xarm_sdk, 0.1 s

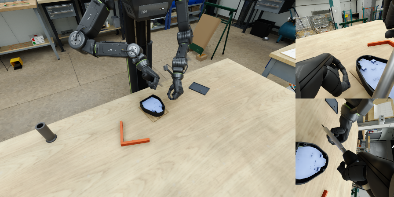R 485 -224 149, 49 -41 -77, 60 80 -4, 0, tips 32 55 85, 17 29 61, 4 28 61, -7 24 59, -19 27 57. L 498 -116 53, -5 -53 -85, -100 9 0, 0, tips 14 -34 90, 17 -42 91, 5 -38 54, -9 -36 48, -18 -34 44. Base. Camera 947 -495 617, -63 34 -70, 49 87 -1
right.set_servo_cartesian([484.9, -224.0, 149.5, -176.8, 39.9, 145.2])
right.set_gripper_position(0)
right.move_thumb(31.7, 54.8, 85.5)
right.move_index(16.6, 28.5, 61.4)
right.move_middle(4.3, 27.9, 61.4)
right.move_ring(-7.2, 23.5, 59.3)
right.move_little(-19.0, 27.0, 57.2)
left.set_servo_cartesian([498.2, -116.3, 53.2, 179.8, -31.9, -94.9])
left.set_gripper_position(0)
left.move_thumb(14.4, -33.8, 90.3)
left.move_index(16.8, -41.7, 91.0)
left.move_middle(5.5, -37.8, 54.3)
left.move_ring(-8.8, -35.7, 48.4)
left.move_little(-18.0, -34.3, 43.9)
base.move(0.0, 0.0, 0.0)

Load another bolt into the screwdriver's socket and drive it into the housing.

right.set_servo_cartesian([484.4, -229.4, 163.1, -172.1, 48.1, 155.0])
right.move_thumb(29.2, 62.0, 81.2)
right.move_index(18.2, 38.6, 45.4)
right.move_middle(4.2, 35.9, 42.4)
right.move_ring(-8.4, 35.3, 37.6)
right.move_little(-19.1, 33.1, 37.2)
left.set_servo_cartesian([498.2, -116.3, 53.1, 179.8, -31.8, -94.9])
left.move_thumb(14.8, -37.5, 88.6)
left.move_index(17.1, -38.1, 89.1)
left.move_middle(5.4, -37.4, 54.6)
left.move_ring(-8.4, -35.5, 48.2)
left.move_little(-17.5, -34.0, 44.6)
